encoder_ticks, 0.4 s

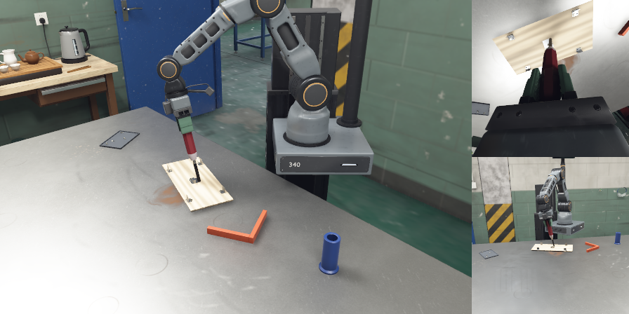R joints 80 22 107 10 61 -16, 154 -391 955, 11 19 -97, 93 34 17, 28. Torso joints 480. Base. Camera 1337 -185 1477, -88 -4 -47, -4 100 -2
2962,2294,3269,2157,2744,1863,28,480,0,0,2048

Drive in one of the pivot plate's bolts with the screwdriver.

3023,2409,3130,2207,2878,1788,0,480,0,0,2048
